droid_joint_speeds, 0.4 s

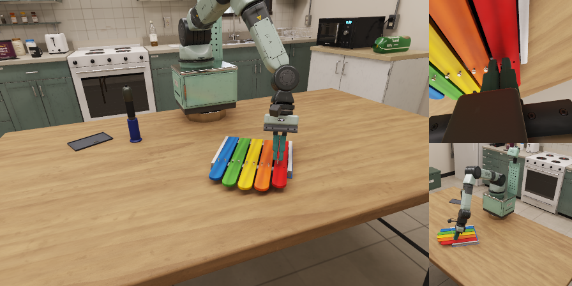R joints -4 62 14 90 -65 29 -78, 576 51 53, 29 -19 -94, 57 82 0, 6. Camera 1168 -337 431, -86 28 -43, 32 95 -4

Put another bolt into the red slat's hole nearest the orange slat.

[0.02, 0.04, 0.01, -0.05, 0.01, 0.00, -0.03, 1.00]
